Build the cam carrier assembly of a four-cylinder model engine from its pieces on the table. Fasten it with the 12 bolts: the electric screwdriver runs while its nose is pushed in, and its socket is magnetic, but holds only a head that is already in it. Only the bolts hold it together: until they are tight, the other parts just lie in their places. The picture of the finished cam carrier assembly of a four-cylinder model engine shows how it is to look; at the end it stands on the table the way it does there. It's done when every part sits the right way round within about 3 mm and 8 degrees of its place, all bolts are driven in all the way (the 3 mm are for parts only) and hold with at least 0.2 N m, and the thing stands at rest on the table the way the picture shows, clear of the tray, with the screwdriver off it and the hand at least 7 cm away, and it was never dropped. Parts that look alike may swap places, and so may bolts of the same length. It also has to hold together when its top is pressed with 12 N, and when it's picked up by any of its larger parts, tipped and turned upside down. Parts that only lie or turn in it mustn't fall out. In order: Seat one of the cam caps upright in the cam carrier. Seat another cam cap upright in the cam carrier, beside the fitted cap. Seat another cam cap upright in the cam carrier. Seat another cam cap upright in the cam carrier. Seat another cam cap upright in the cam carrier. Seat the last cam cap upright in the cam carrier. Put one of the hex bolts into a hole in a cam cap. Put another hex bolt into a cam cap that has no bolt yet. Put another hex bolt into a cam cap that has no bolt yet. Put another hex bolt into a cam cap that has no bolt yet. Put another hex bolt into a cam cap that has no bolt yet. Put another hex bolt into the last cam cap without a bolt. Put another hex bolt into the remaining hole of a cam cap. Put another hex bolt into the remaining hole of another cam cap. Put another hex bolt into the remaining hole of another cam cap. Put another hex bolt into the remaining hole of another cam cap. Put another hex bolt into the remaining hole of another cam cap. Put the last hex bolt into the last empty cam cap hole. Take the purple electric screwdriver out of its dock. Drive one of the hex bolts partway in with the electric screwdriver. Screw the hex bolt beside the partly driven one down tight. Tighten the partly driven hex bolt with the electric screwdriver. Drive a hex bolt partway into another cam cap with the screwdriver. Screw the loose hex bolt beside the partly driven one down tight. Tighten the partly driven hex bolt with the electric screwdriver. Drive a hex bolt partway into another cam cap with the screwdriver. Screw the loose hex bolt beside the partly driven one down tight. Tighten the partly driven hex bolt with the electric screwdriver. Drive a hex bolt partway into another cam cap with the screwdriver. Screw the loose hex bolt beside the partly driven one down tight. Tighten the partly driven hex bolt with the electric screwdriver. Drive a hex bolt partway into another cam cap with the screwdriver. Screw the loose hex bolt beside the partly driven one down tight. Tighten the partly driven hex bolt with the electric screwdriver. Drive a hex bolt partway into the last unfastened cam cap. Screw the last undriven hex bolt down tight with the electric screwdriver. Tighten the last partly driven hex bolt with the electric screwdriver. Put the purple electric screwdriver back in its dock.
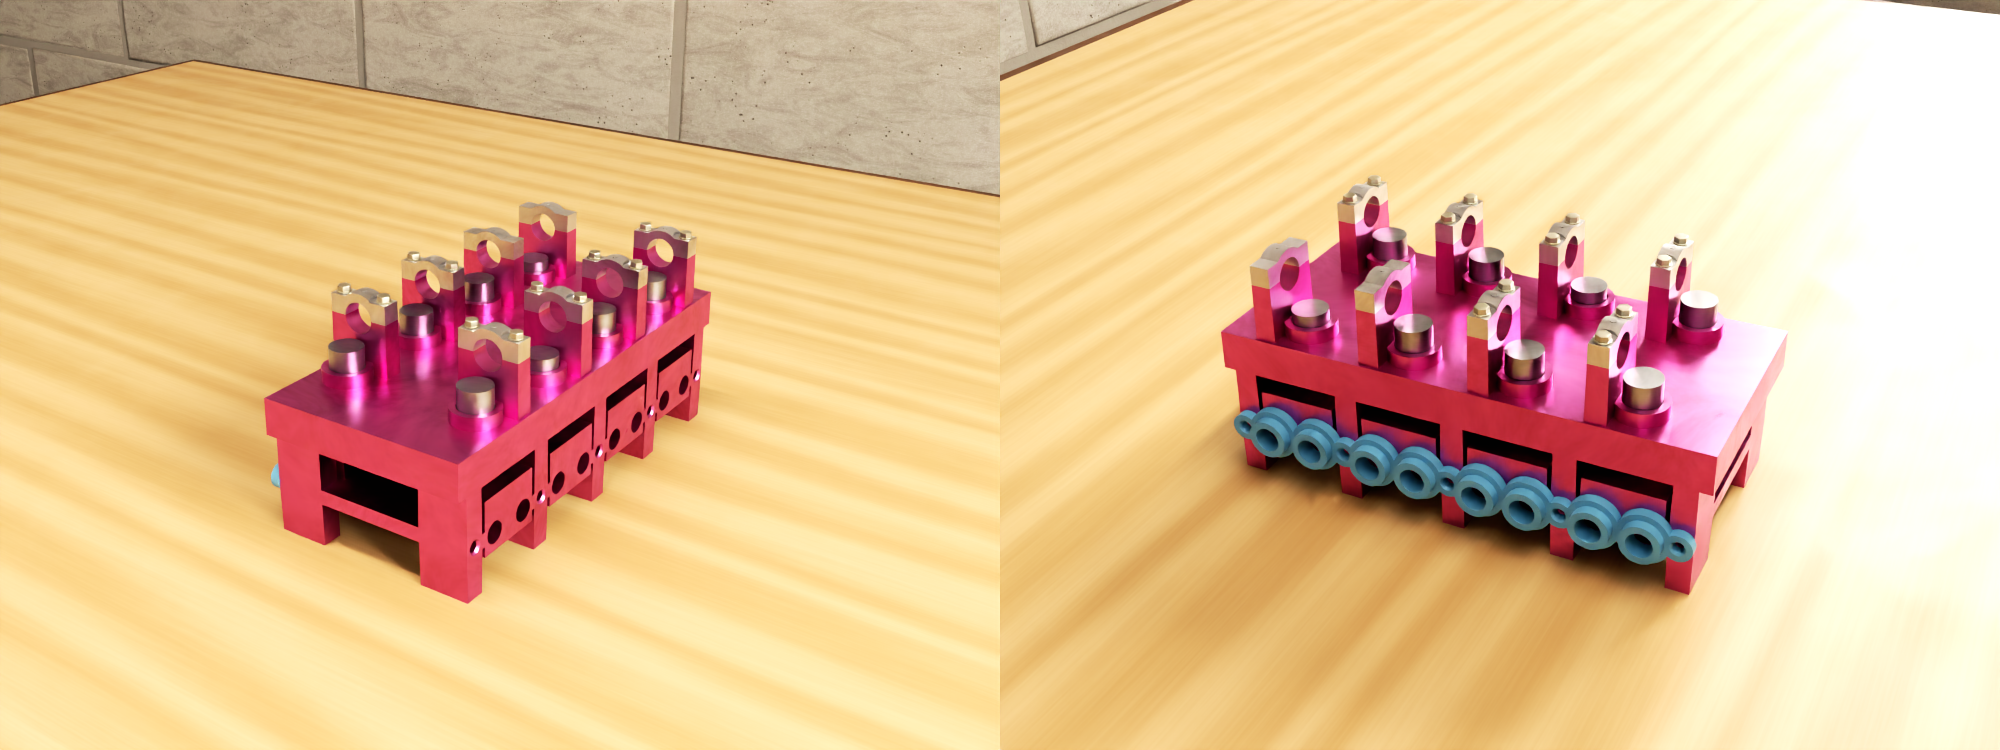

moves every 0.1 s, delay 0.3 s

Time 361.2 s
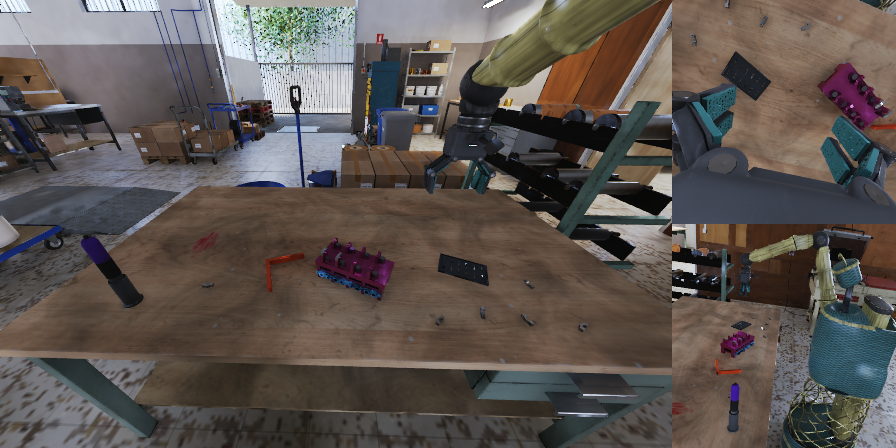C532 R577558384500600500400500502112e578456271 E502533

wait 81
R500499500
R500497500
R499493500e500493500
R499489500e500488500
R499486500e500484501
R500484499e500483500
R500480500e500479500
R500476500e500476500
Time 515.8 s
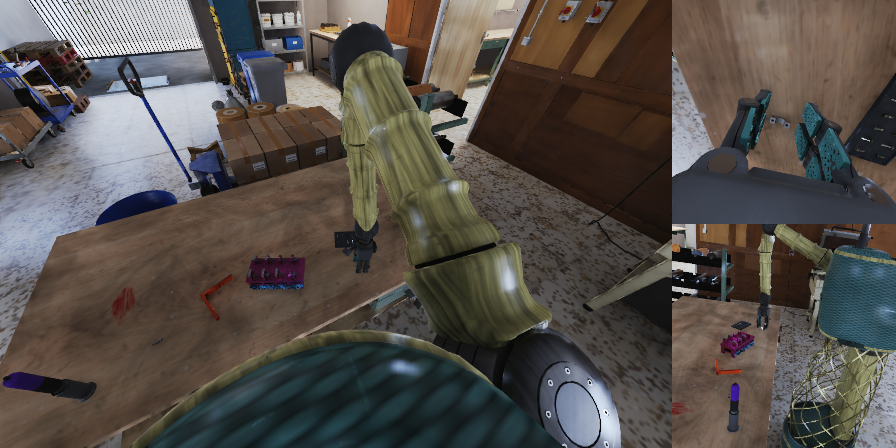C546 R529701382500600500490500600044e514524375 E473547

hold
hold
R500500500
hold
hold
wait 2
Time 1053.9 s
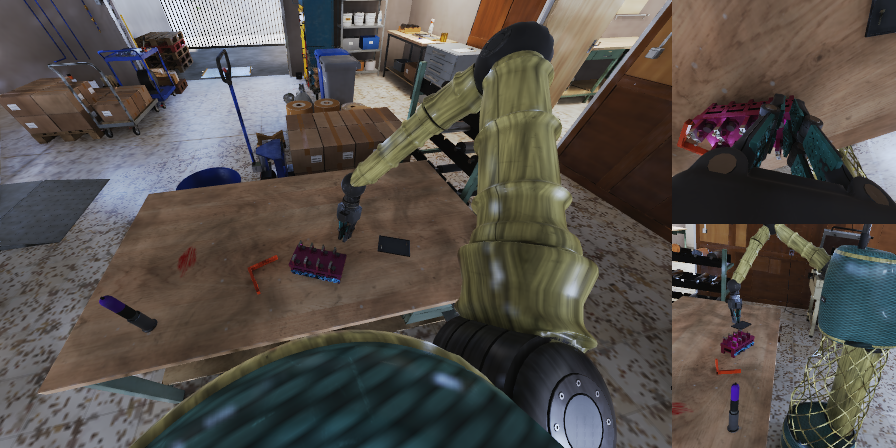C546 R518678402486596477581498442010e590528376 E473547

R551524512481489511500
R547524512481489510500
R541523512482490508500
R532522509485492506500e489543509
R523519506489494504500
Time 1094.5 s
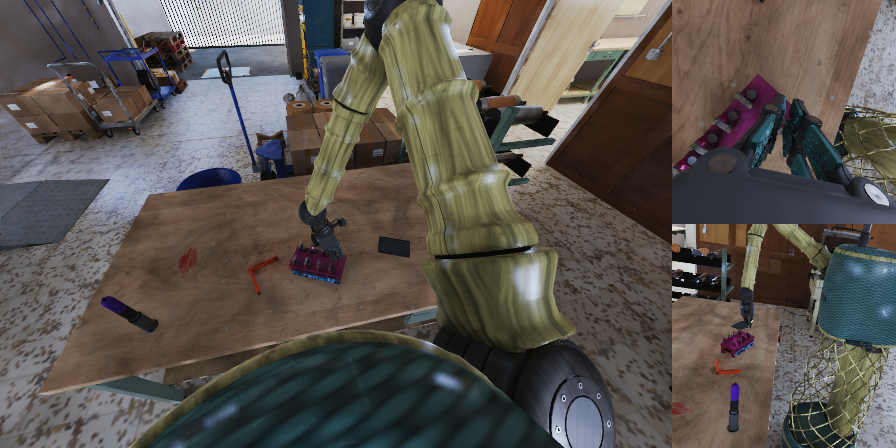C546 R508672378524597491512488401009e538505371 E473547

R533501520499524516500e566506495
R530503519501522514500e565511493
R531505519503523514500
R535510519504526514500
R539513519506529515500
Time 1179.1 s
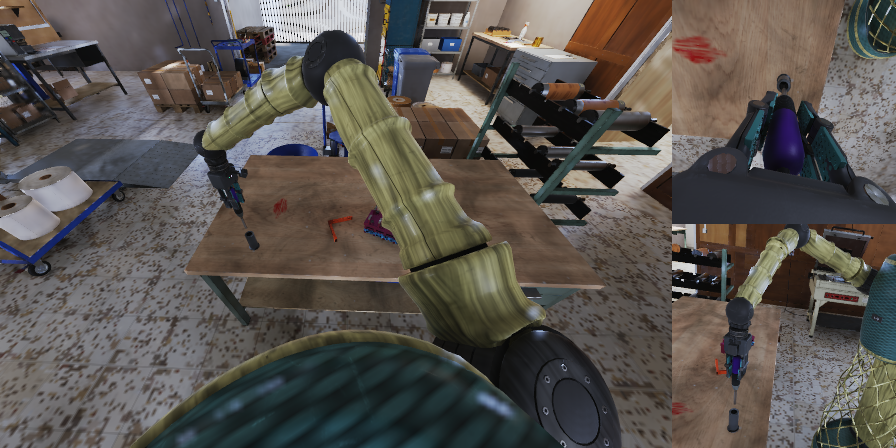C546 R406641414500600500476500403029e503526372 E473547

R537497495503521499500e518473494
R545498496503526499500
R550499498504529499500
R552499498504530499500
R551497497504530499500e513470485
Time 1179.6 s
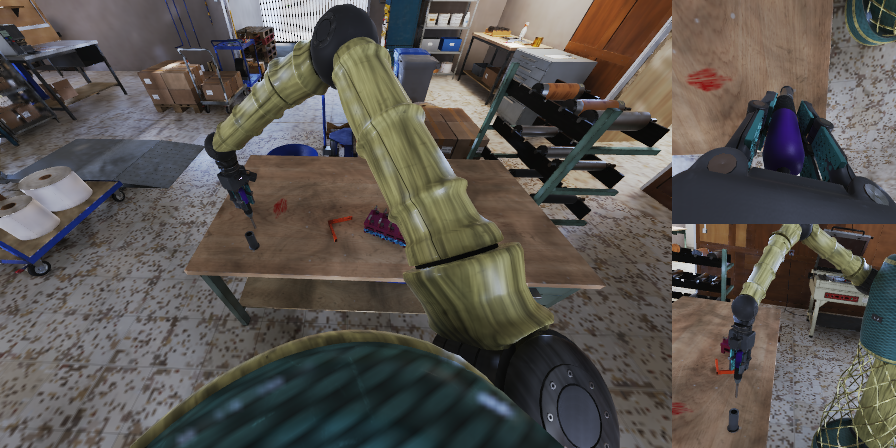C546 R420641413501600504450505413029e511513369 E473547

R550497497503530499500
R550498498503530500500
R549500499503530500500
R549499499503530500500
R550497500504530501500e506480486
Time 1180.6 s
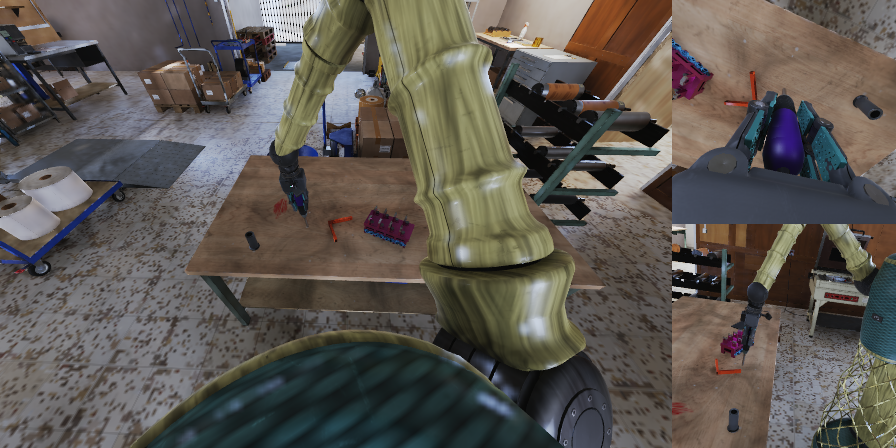C546 R475642412509599512401508509029e520487353 E473547

R554497503502530502500
R553496503502530503500e518492496
R553497502502530503500
R554497504502530503500e522495500
R555499505501530503500
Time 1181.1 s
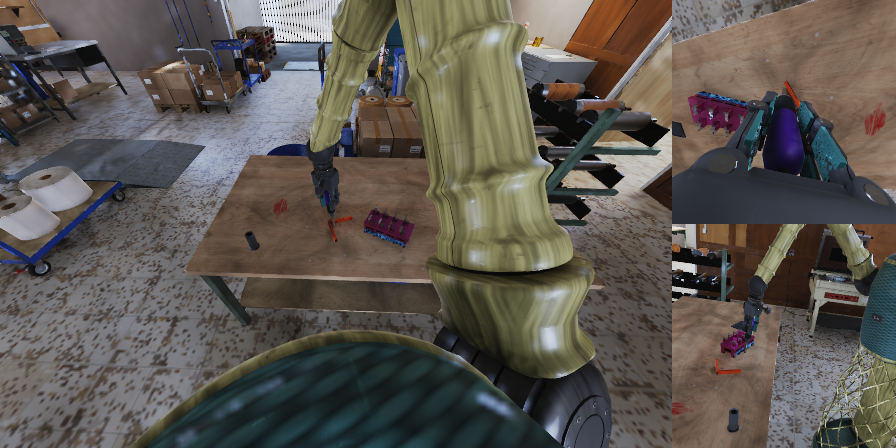C546 R503640413510599510421502561029e529482350 E473547

R555499506501530503500
R555499505500530503500e529500503
R556498504500530503500
R557498504500529503500e534502502
R557497506499529503500
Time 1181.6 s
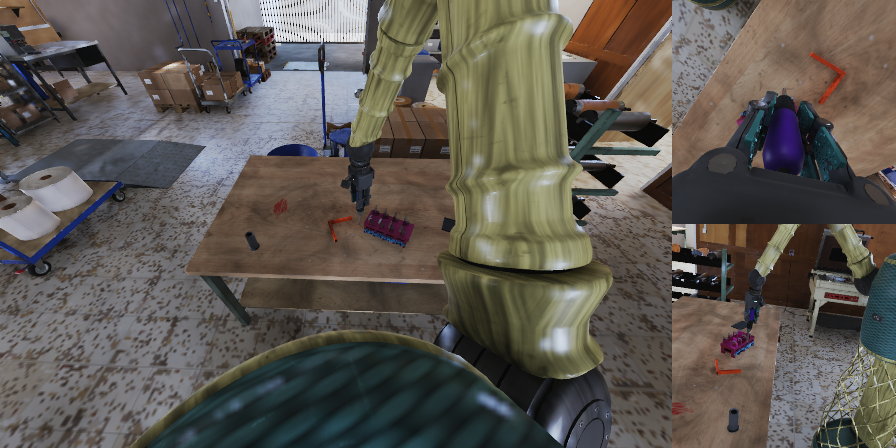C546 R533640416508599507466496594029e543480351 E473547

R557497507499529503500
R553499506499527503500e533505502
R548501504499524503500
R538503501499519502500
R528503500500514501500
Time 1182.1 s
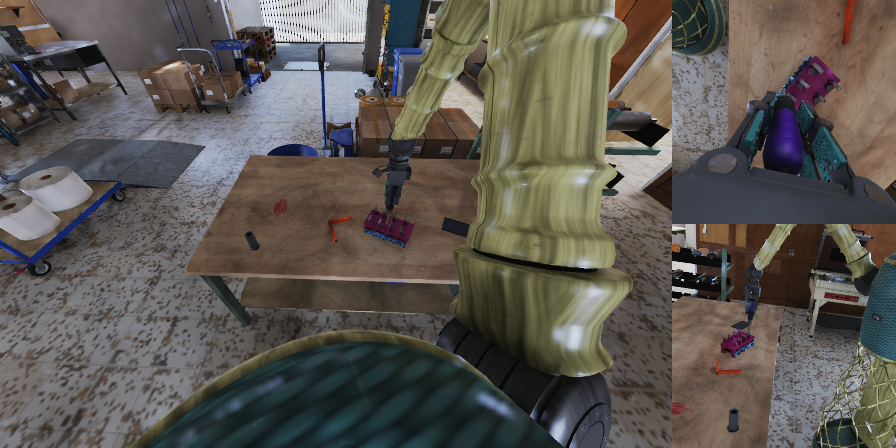C546 R563640419504600502521498598029e563482352 E473547

R515502499500509501500
R505501499
R500500499
R499500499
hold
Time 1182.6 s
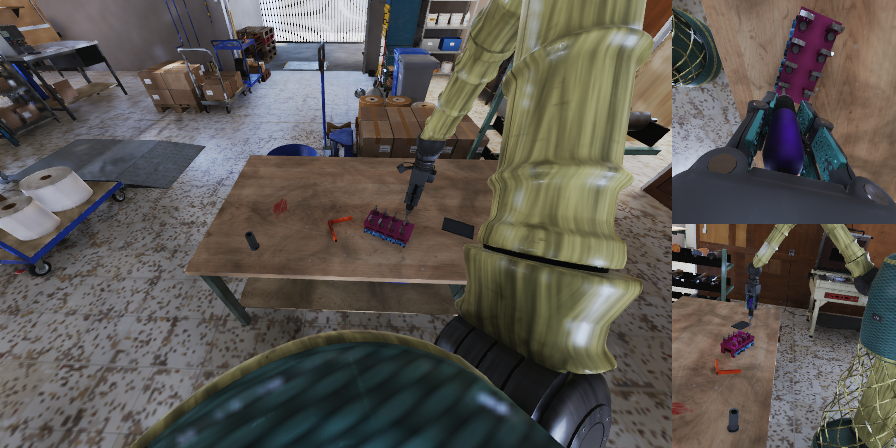C546 R579642420500600500547500588029e571485353 E473547

hold
hold
hold
hold
hold
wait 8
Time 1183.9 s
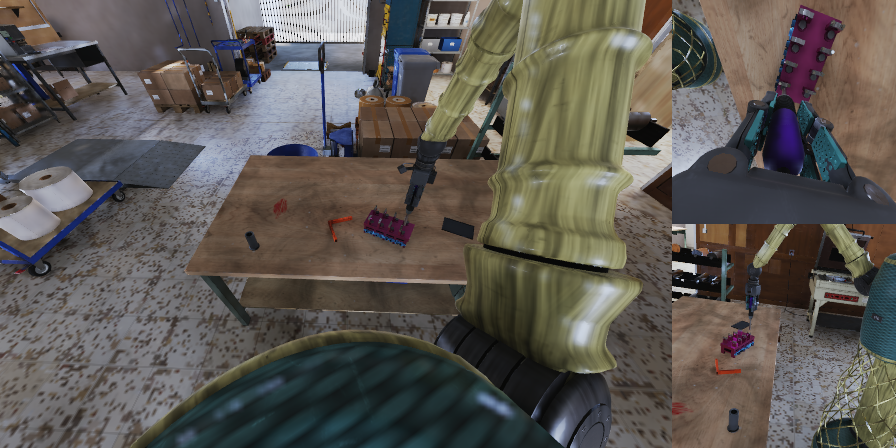C546 R579643420500600500547500588029e571485353 E473547

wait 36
R499499500
R497501503
R496503506500501500500
R496504506
R497504504
hold
hold
hold
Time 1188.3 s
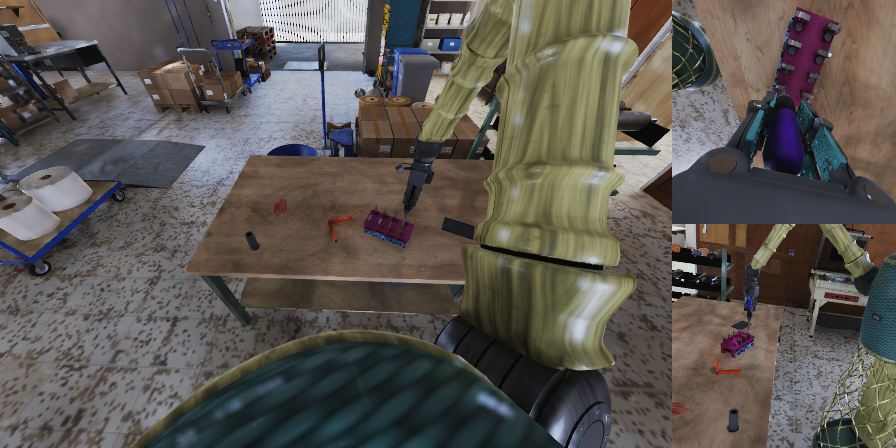C547 R578645422500600500547500588029e570487356 E473547

hold
R499499500
hold
hold
hold
hold
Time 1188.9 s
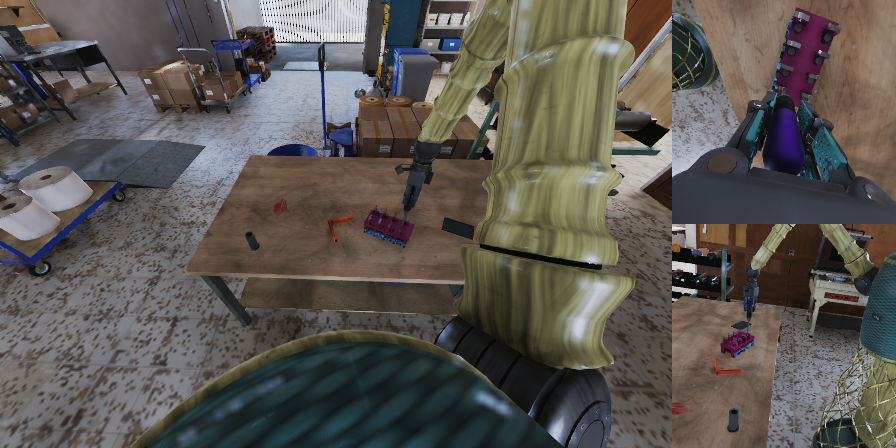C546 R578645423500600500547500588029e570487356 E473547

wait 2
R500499499
R500499499499500499500
R500499498
R499499499
hold
R500499499
hold
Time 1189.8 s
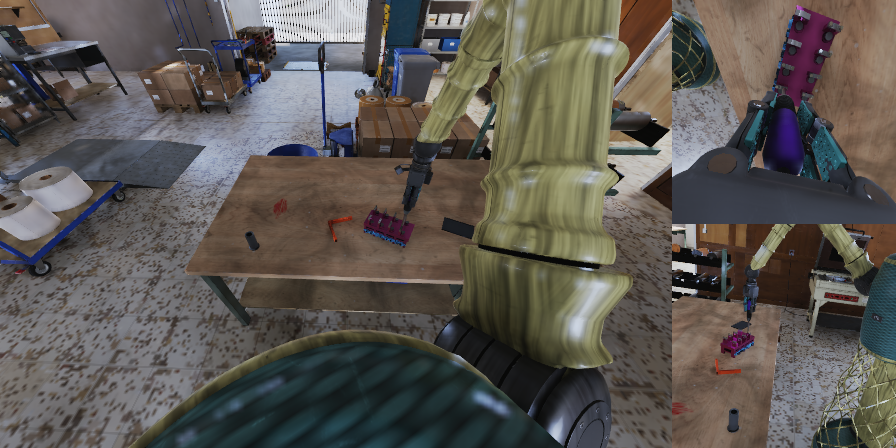C546 R578646422501600499547501588029e569488356 E473547

R499500499
hold
R499499500
hold
R500499499
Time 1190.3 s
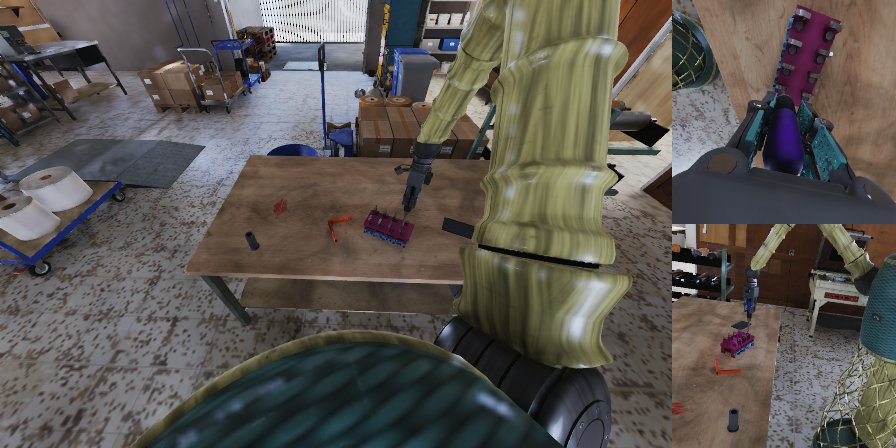C546 R578646422501600499547501588029e569488357 E473547

R500499499
hold
R499499500
R499500500
R499498499
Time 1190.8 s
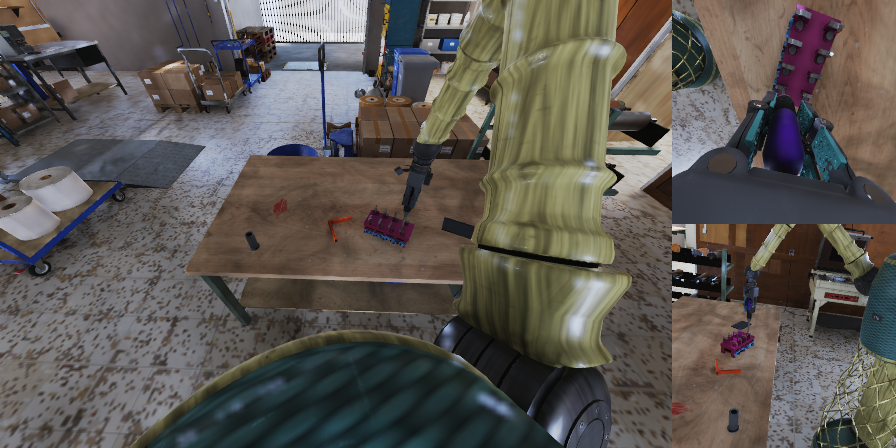C546 R578646422501600499547501588029e569488357 E473547

hold
hold
hold
hold
hold
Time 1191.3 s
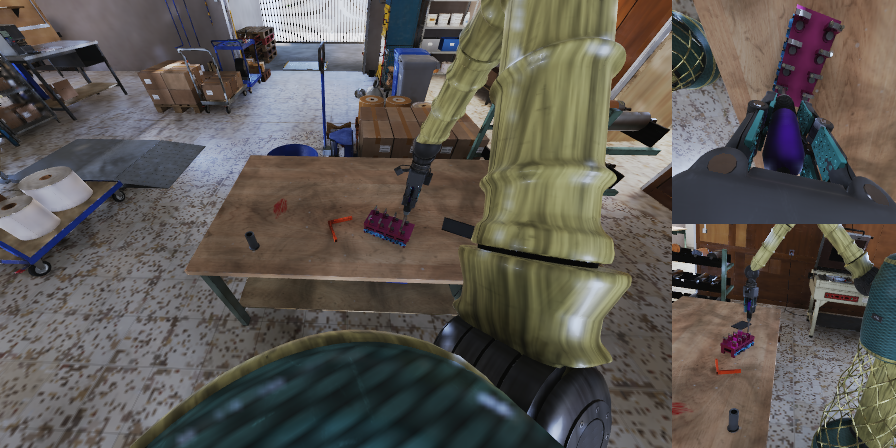C546 R578646422501600499547501588029e568488357 E473547

hold
hold
hold
R500499500
R500499499501499500500
R500499499
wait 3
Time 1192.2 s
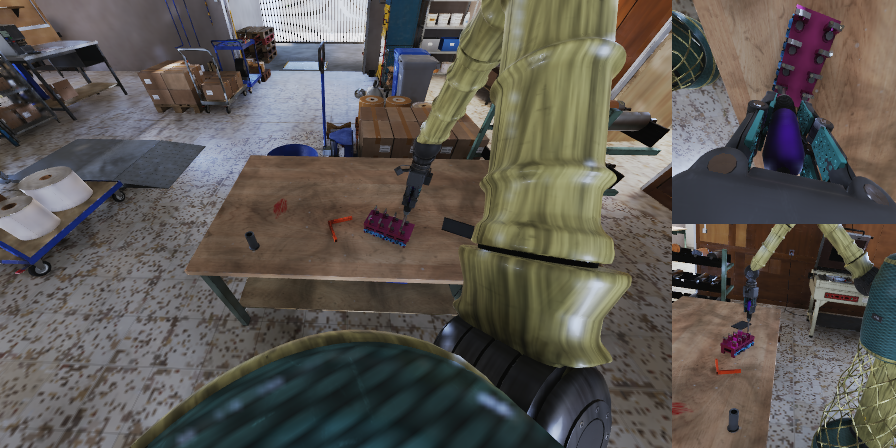C546 R578646422500600500547500588029e569488357 E473547

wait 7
R500498500
R500496502
hold
R500498500
R500500499
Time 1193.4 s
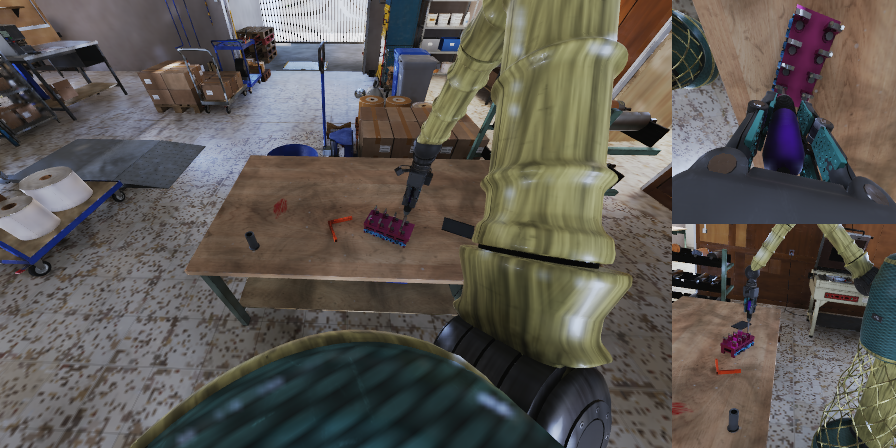C546 R578646423500600500547500588029e569488357 E473547

hold
hold
R499499500
hold
R499499499
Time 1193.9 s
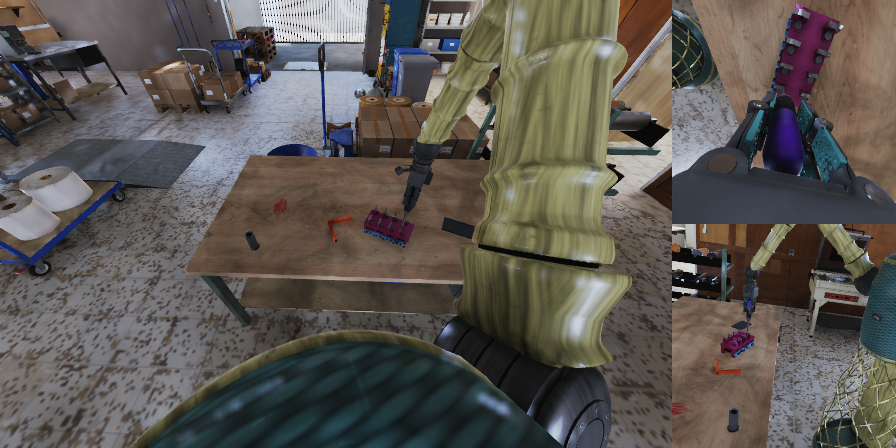C546 R578646423500600500547500588029e569488357 E473547

hold
hold
R500500499
hold
hold
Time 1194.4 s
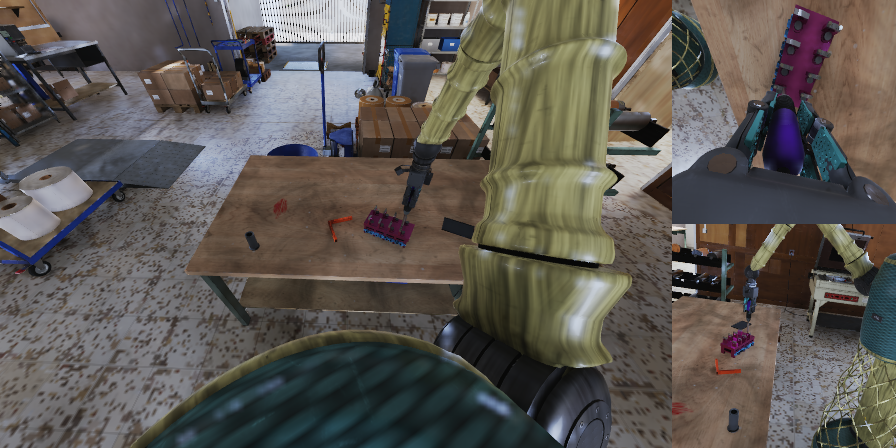C546 R578646423500600500547500588029e569488357 E473547

hold
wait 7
R500500500499499500500
R500500500499496500500
R500500500500493500500
R500500499500492500500
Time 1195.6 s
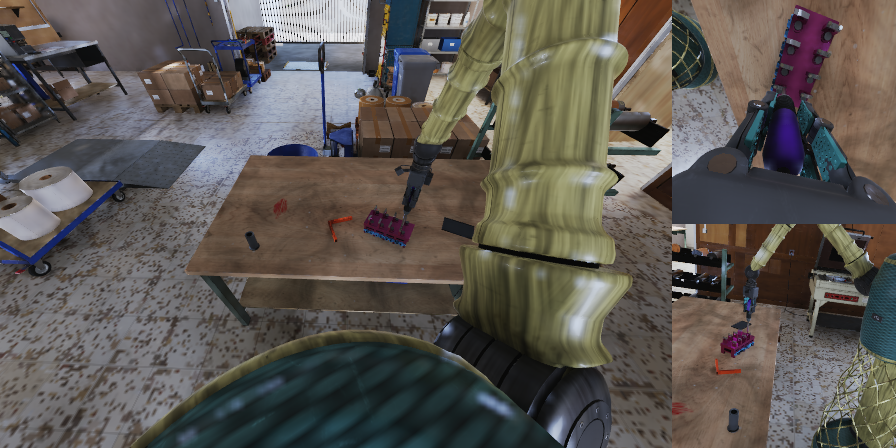C546 R578646423500600500546500589029e570488357 E473547

R500500499500493500500
R500500500500493499500
R500501500500492499500
R499501500500492500500
R500501500500493500500
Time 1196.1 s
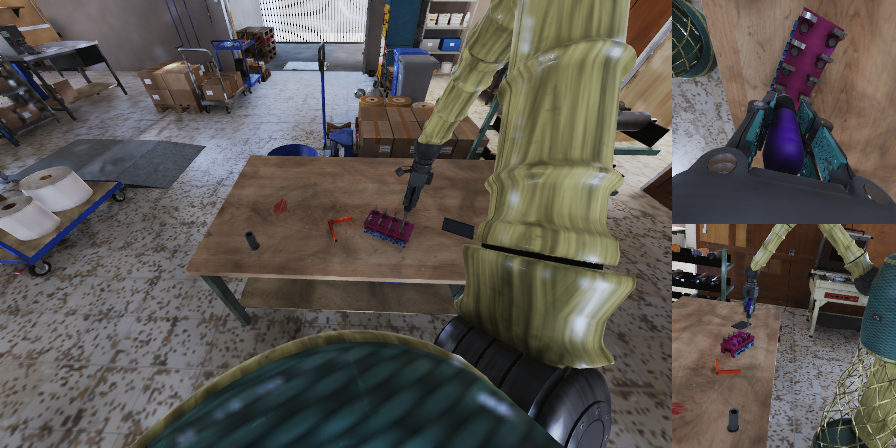C546 R578646423500600500533500595029e572489357 E473547

R500501500500493499500
R500501500500494499500
hold
hold
hold
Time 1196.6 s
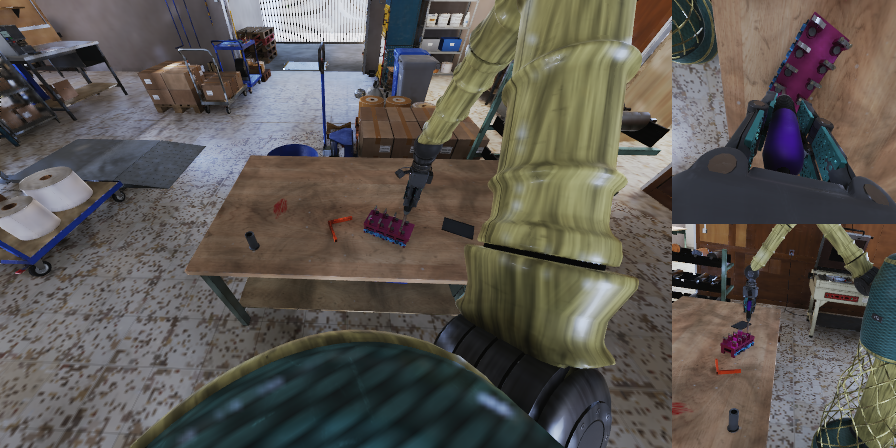C546 R578647423500600500521500598029e574489356 E473547

hold
hold
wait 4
R500499499500501500500
R501496499500502500500
R501494496500508499500
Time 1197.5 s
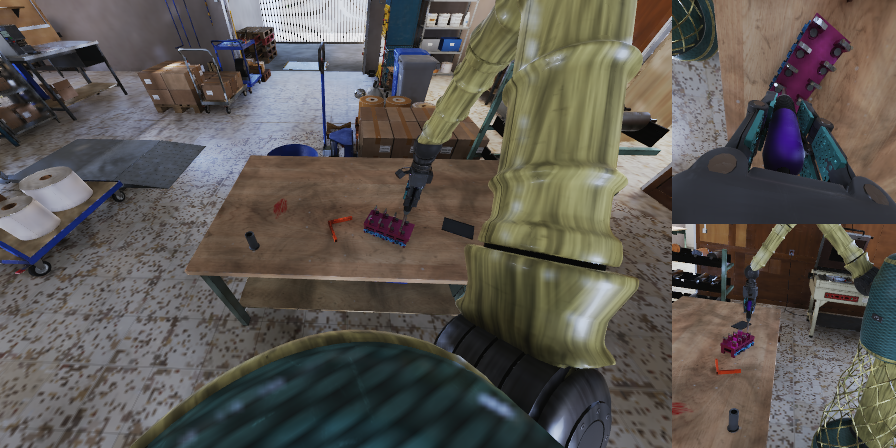C546 R578647423500600500521500598029e575489356 E473547

R501492493500515499500
R500492491500518500500e492493496
R500495492500516500500
R501498495500510500500
R501499498
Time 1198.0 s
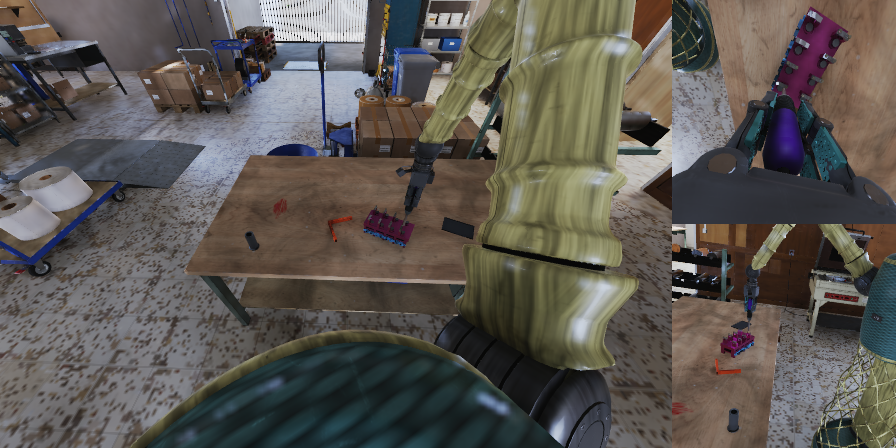C546 R579644421500600500538500592029e571486355 E473547

R500498499500501500500
hold
hold
hold
hold
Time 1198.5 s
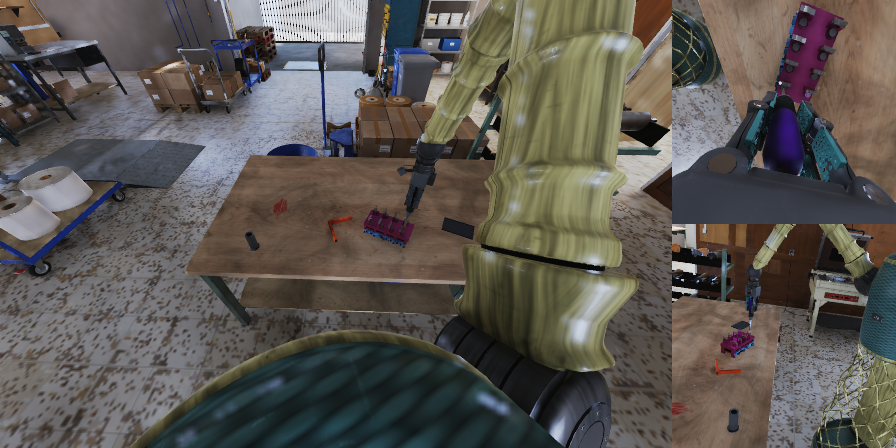C546 R579644420500600500547500588029e570486354 E473547

hold
hold
hold
hold
hold
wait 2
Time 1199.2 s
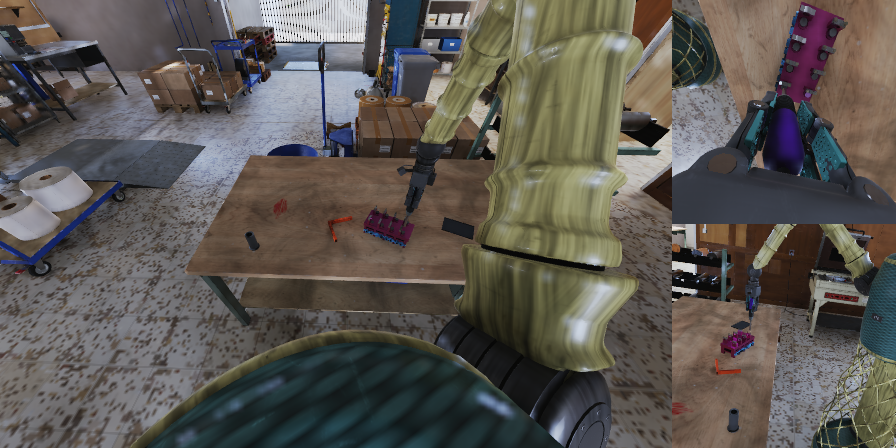C546 R579644420500600500547500588029e570486354 E473547

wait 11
R499499501
R498500505
R497500508
R497501508
R497502504
R499502501
hold
R500499500
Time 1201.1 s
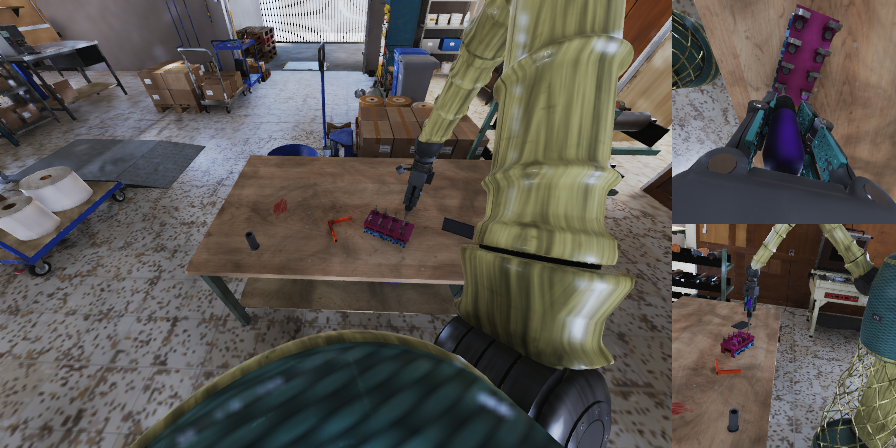C546 R578645423500600499547500588029e569488356 E473547

R499499500
R499500499
hold
R500499499
R500500499
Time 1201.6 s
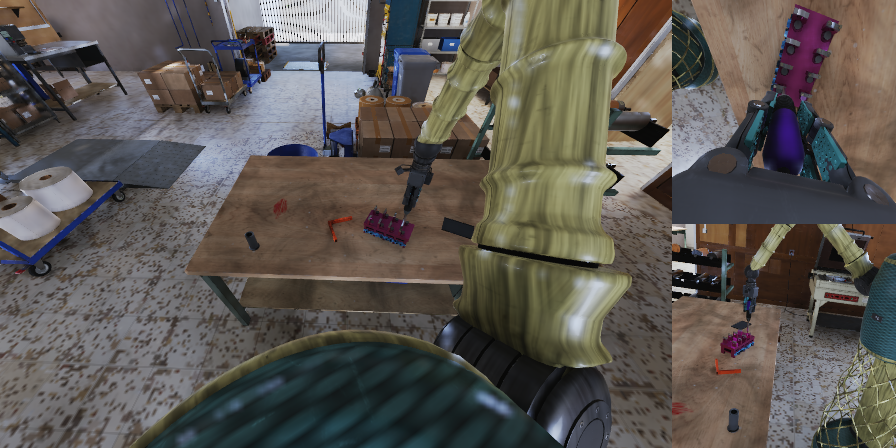C546 R578646423500600500547500588029e569488357 E473547

hold
R499500500
hold
hold
hold
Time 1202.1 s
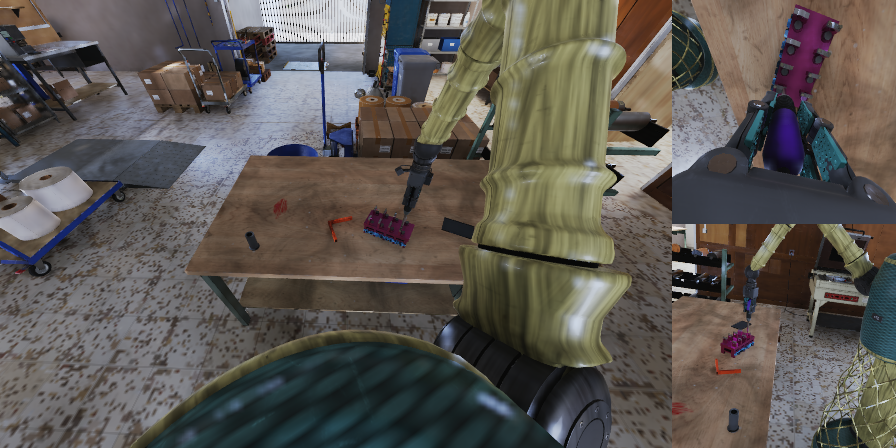C546 R578647423500600500547500588029e569489357 E473547

hold
hold
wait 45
R500498499
R500495497
R501493494
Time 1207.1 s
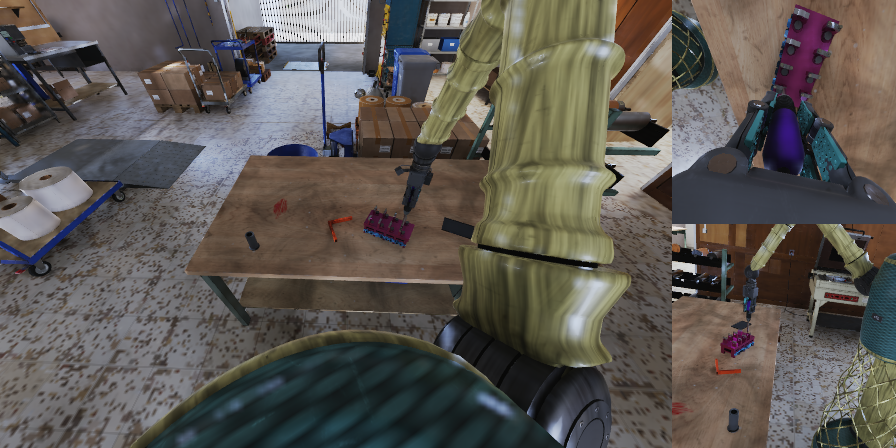C546 R578647423500600500547500588029e569489357 E473547

R502493490
R502494490
hold
R500498499
R499499499
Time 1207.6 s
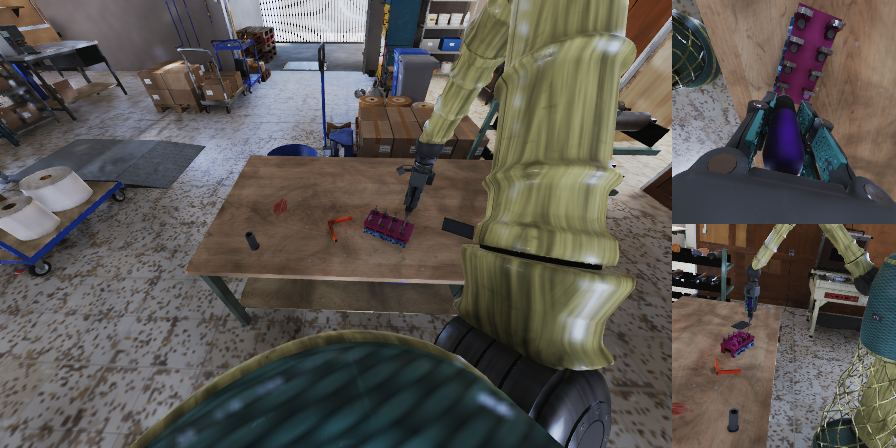C546 R579645420500600500547500588029e569486355 E473547

hold
hold
hold
hold
hold
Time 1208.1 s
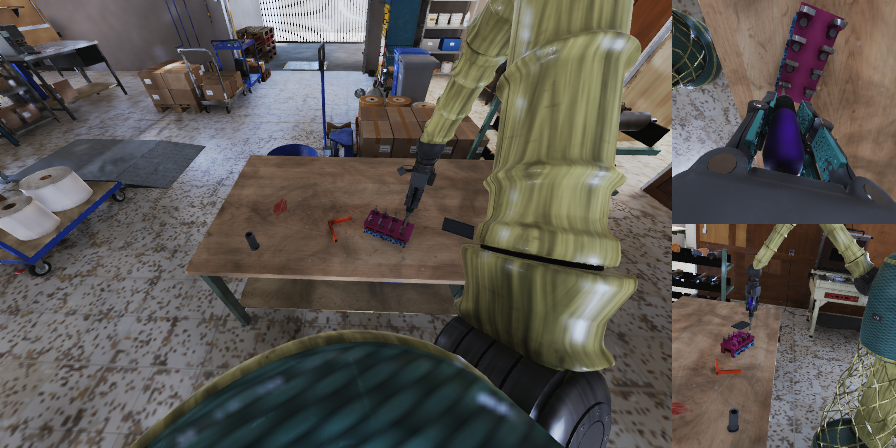C546 R579644420500600500547500588029e569486355 E473547

hold
R500498499
hold
hold
hold
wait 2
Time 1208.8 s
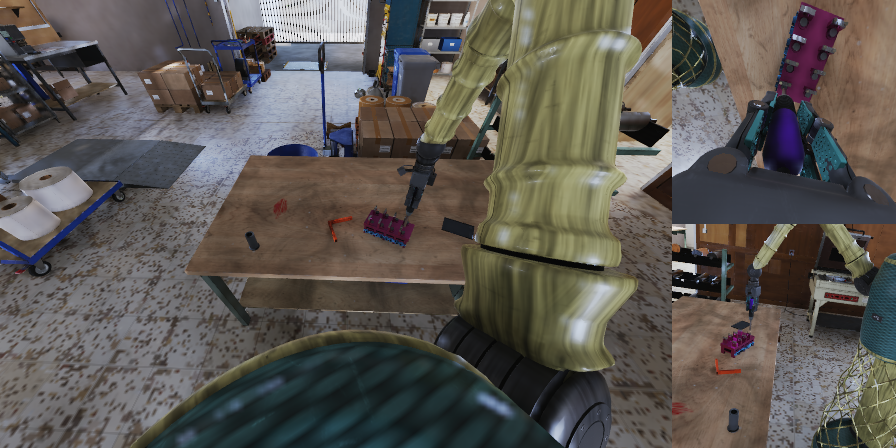C546 R579644419500600500547500588029e569486354 E473547

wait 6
R499498500
R497499504
R496500508
R496501509
R497502506
R498502502
R499501500500500501500e506503501
hold
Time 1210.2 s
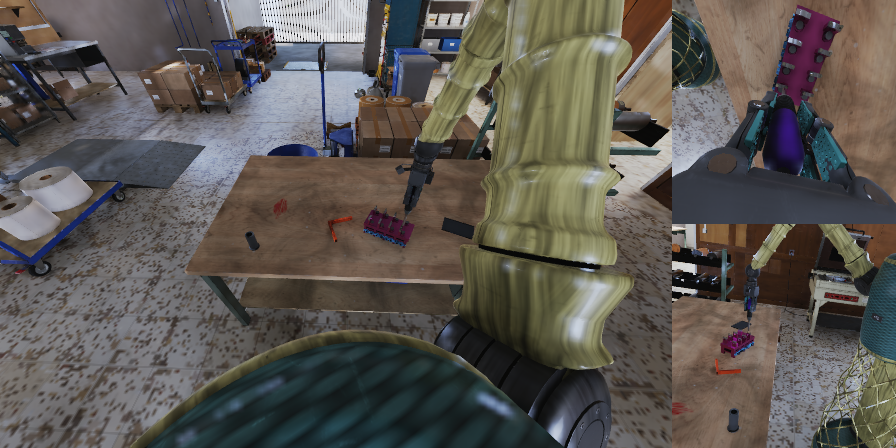C546 R578645423500600500547500588029e568488356 E473547

R500500499
hold
R499500500
hold
R500500499
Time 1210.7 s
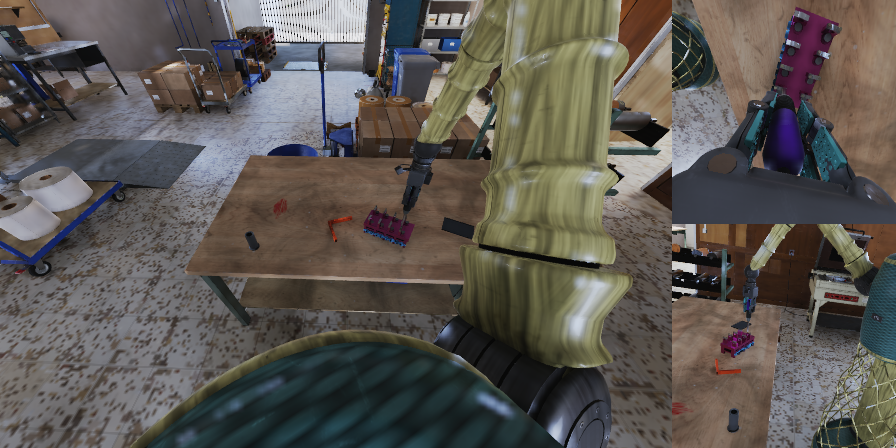C546 R578646423499600499547501588029e569488357 E473547

hold
hold
hold
R499501500
hold
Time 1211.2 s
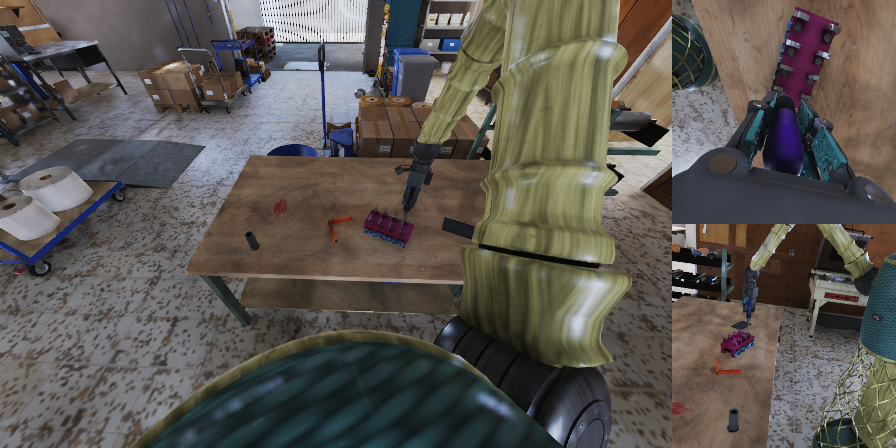C546 R578646423499600500547501588029e570489357 E473547

hold
hold
hold
hold
hold
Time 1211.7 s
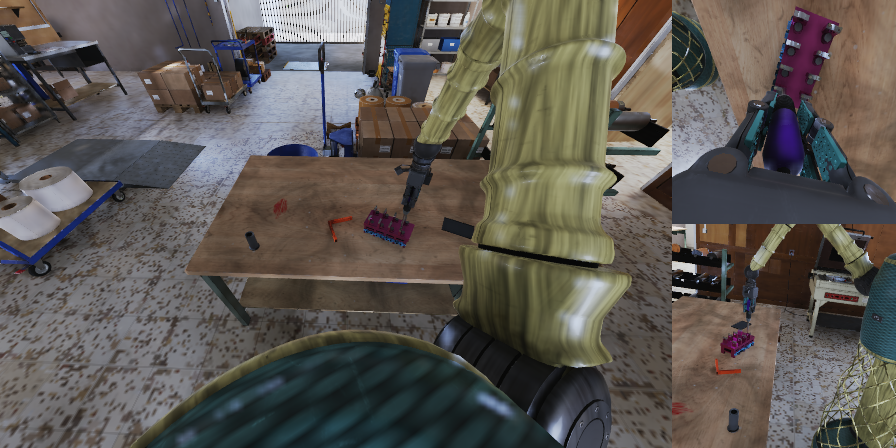C546 R578646423500600499547501588029e569489357 E473547

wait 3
R500499499
R501495497
R502493494
R503492490
R503495489
R501497494
R500498499
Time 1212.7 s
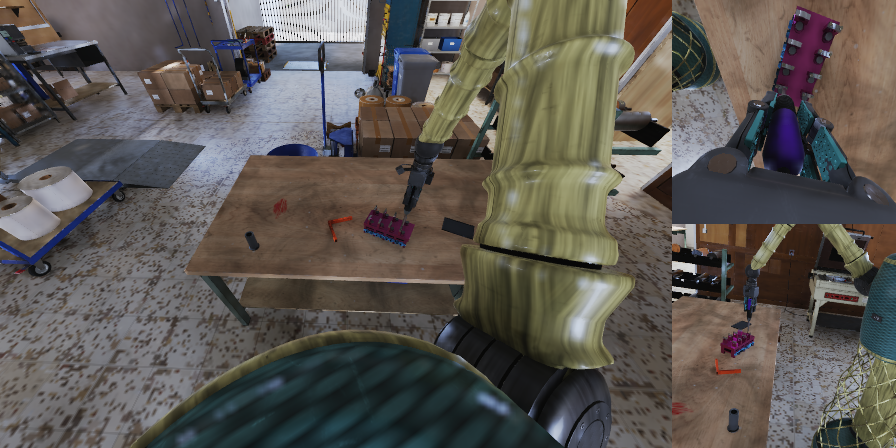C546 R579645421499600499547501588029e570487355 E473547

hold
hold
hold
hold
hold
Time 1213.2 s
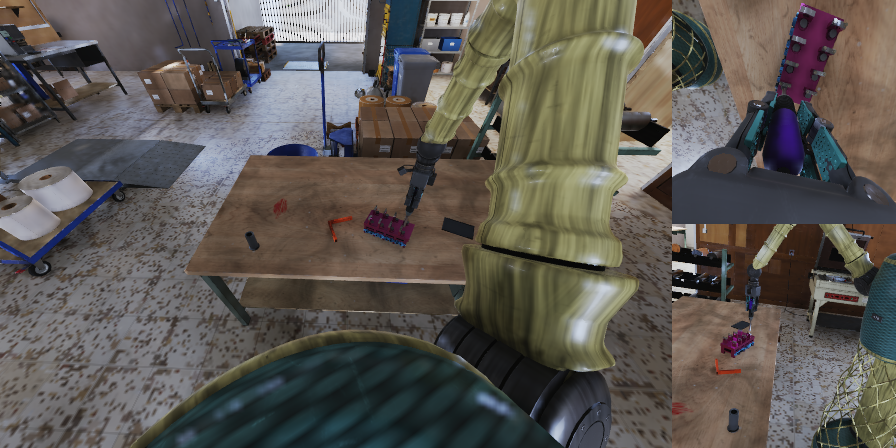C547 R579644420499600499547501588029e570486354 E473547

hold
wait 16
R498498499
R494499496
R491500494
R491502495500500499500
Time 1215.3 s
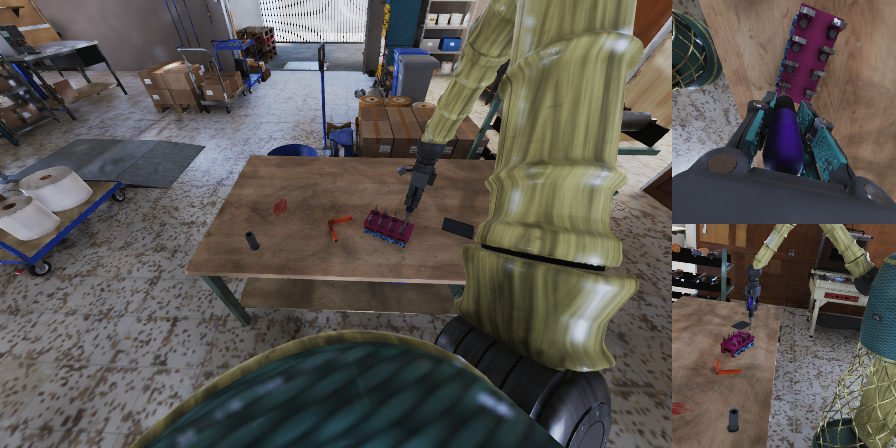C546 R579644420499600499547501588029e570486354 E473547

R494502496
R497501498
R499500499
R500500499
Re506501500
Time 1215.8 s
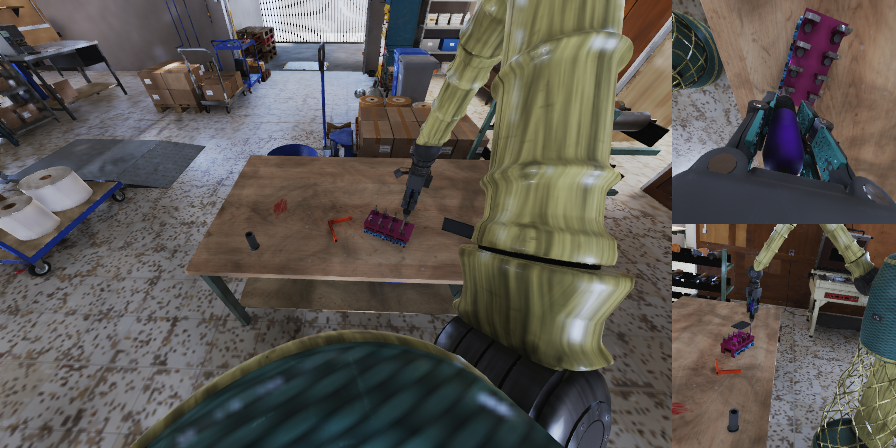C546 R576646418500600499547500588029e567486355 E473547

R500499499
R500499499
R500500499
R499500500
hold
